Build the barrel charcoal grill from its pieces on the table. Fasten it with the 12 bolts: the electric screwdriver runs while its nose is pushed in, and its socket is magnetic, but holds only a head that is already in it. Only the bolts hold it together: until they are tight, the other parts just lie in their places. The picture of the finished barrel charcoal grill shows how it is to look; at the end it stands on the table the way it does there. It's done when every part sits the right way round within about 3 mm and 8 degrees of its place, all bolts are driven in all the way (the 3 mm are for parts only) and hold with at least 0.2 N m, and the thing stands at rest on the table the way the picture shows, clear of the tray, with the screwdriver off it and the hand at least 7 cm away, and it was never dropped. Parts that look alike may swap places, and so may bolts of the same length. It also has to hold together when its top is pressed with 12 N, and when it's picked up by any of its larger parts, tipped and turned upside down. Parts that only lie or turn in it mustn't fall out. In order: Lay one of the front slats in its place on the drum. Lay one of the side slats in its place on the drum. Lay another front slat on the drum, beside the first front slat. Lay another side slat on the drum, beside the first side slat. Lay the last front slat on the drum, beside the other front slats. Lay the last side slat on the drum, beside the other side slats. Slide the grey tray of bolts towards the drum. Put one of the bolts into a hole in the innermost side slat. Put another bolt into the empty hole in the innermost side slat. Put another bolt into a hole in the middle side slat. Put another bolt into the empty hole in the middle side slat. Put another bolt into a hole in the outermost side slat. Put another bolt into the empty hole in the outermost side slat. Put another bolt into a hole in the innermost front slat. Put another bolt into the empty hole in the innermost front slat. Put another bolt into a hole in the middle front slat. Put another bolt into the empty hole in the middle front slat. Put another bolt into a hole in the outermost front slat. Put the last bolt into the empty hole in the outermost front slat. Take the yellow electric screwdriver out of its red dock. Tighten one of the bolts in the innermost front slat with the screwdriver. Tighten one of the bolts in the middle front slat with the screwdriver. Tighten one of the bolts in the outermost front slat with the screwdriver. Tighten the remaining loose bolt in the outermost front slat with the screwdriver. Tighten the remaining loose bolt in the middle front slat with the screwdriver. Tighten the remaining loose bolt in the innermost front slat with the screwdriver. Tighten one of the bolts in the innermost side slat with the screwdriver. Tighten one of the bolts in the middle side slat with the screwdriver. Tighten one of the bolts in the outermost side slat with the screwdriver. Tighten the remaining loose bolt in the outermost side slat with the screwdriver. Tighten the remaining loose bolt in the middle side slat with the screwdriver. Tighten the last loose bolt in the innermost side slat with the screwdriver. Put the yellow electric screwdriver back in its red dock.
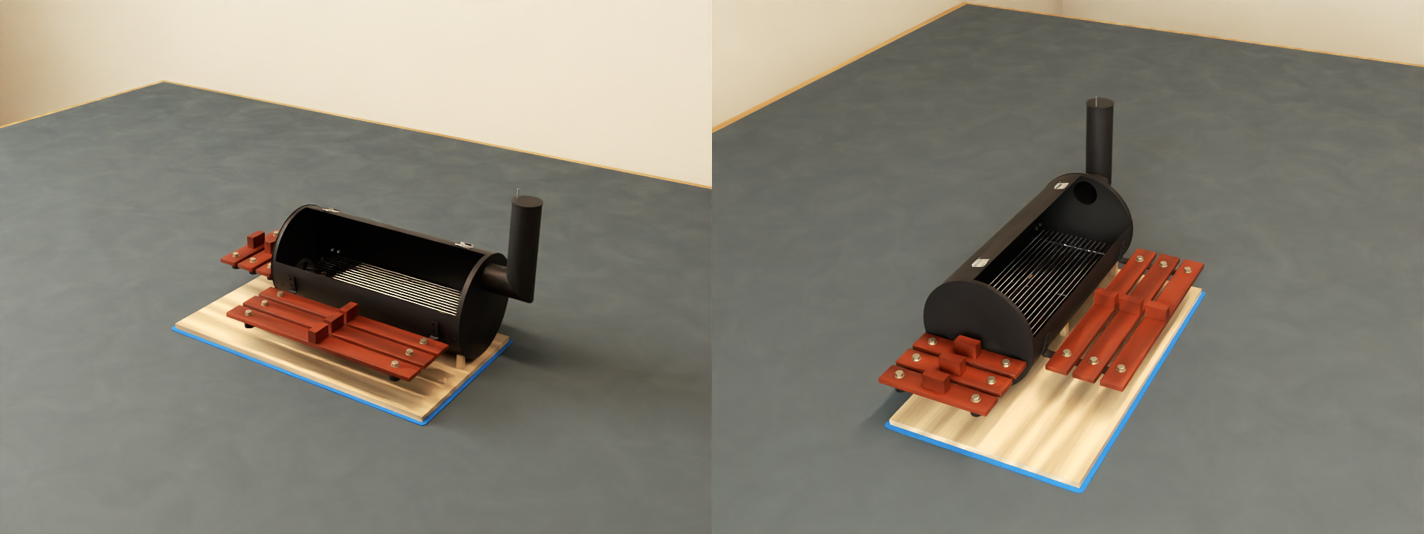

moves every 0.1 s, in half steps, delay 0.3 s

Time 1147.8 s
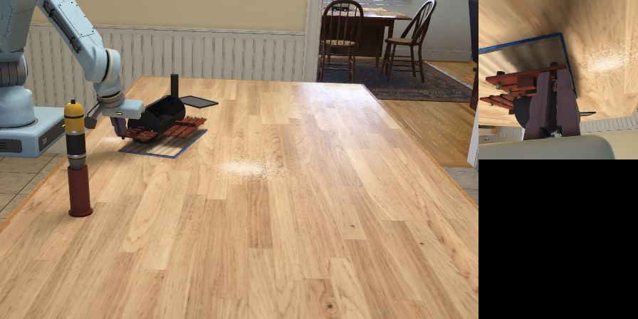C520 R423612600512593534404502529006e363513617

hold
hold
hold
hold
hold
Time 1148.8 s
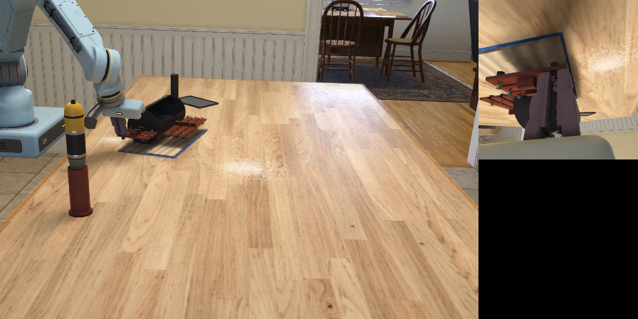C520 R423612600512593534404502528006e364513617

hold
hold
hold
hold
hold
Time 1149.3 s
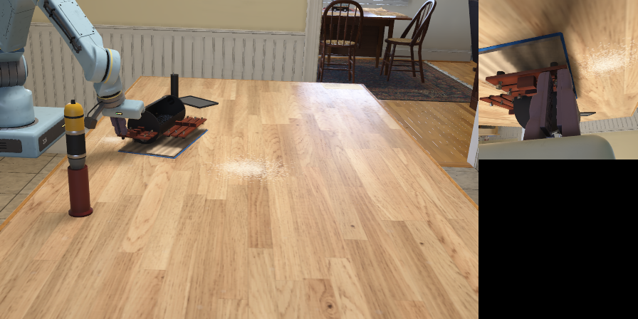C520 R423612600512593534404502528006e364513617

hold
hold
hold
hold
hold
R502500498498500502500
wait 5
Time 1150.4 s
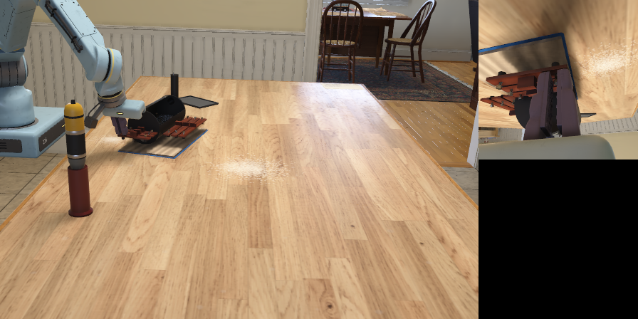C520 R423612600511593534404501529006e364513618

hold
hold
hold
hold
hold
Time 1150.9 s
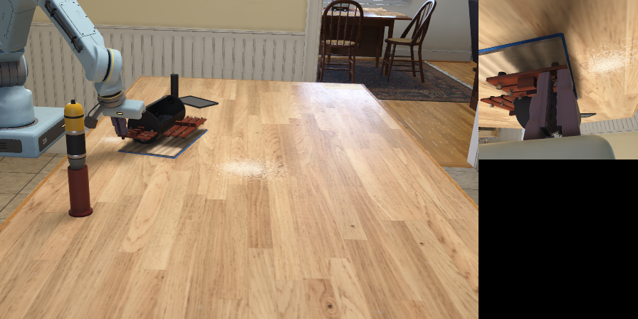C520 R423612600511593534404501528006e364513618

hold
hold
hold
hold
hold
